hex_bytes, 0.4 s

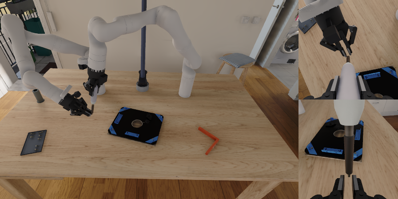R -325 663 664, 78 62 -7, -10 1 -100, 13. L -256 502 656, -25 97 3, 46 10 88, 30. Camera 783, 2 64 77, 100 -4 0

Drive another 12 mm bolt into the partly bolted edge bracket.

7738635B67D97699C4D905168837357DA72B683FF4
